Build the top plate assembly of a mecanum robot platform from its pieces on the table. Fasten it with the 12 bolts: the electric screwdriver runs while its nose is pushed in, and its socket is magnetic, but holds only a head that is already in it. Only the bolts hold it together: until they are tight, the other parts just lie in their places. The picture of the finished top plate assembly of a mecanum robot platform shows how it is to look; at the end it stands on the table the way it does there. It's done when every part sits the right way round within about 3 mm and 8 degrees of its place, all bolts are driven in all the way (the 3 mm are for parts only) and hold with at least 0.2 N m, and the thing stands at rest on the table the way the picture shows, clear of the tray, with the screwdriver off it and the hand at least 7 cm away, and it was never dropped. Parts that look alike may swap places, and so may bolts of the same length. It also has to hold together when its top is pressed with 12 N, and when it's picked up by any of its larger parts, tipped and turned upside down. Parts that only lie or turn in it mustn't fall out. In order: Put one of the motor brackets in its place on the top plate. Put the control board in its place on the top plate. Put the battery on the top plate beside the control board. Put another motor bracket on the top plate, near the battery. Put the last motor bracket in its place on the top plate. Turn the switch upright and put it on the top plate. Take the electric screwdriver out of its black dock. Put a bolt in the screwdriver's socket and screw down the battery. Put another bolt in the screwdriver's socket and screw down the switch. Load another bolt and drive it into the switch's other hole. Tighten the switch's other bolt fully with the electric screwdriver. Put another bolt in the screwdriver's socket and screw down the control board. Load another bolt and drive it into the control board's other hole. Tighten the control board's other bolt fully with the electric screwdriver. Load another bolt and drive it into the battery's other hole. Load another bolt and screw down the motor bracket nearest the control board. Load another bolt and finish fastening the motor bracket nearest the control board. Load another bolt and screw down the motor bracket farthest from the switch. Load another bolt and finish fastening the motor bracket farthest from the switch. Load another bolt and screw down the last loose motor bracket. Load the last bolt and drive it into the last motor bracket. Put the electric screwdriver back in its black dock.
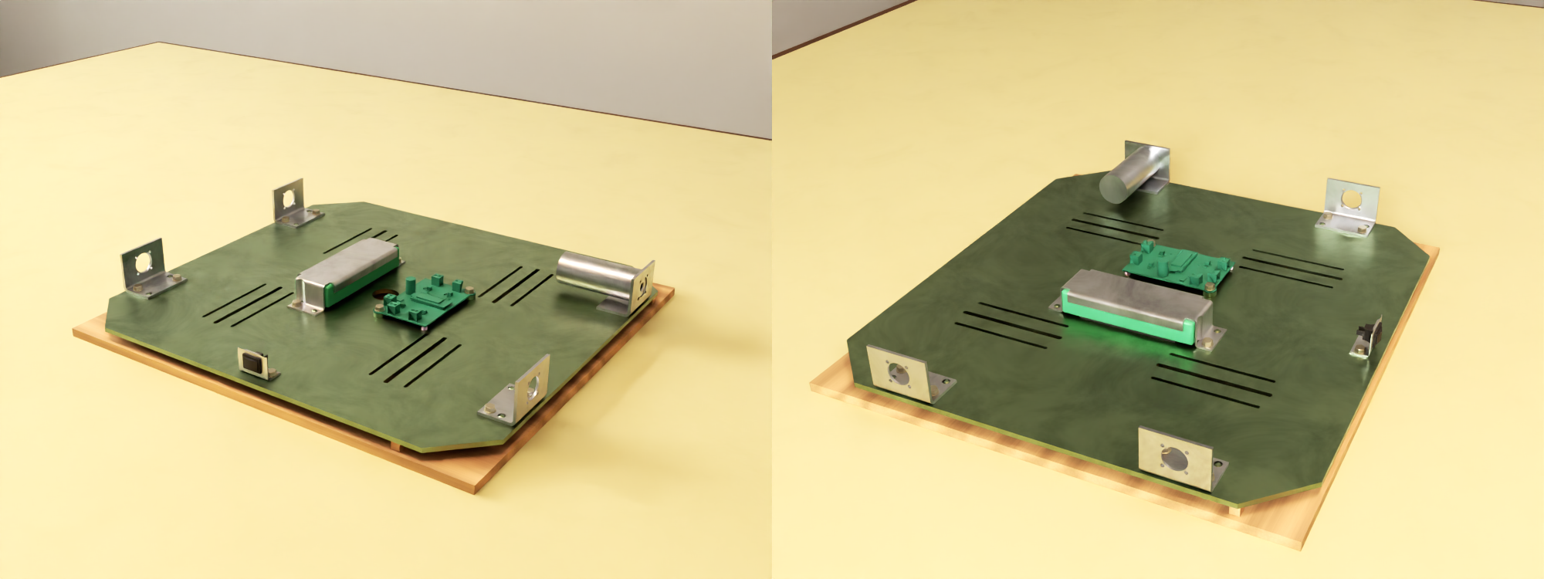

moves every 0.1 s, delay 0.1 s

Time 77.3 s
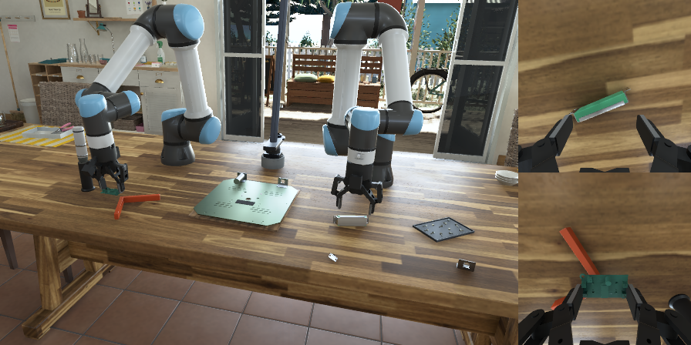C522 R383632533503599512404500528060 L574635505500600500592500460085

R547496508 L500500500
R548496507
R549497507500501500500
R548500507
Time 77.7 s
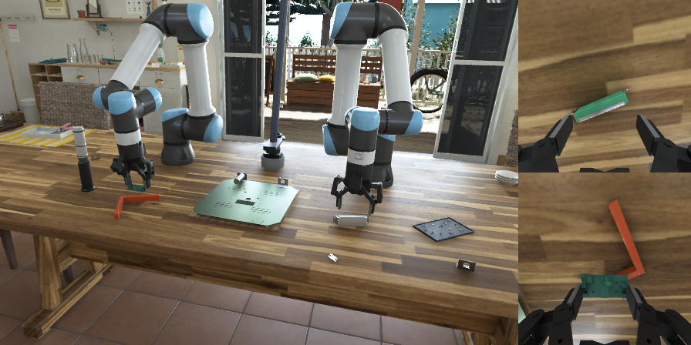C522 R404630537503599512404500528060 L573635505500600500592500460085

R546502507
R547503507
R548504507
R549505507
